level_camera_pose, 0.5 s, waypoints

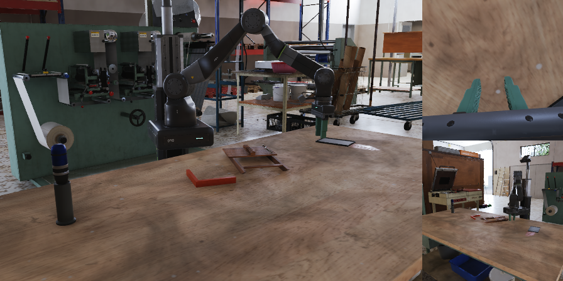R 434 338 1536, -1 100 0, -16 0 99, 36. Base. Camera 420, 0 23 97, 100 1 0
R609585634499600500484500599036 B500500500

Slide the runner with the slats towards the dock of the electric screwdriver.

B561357499
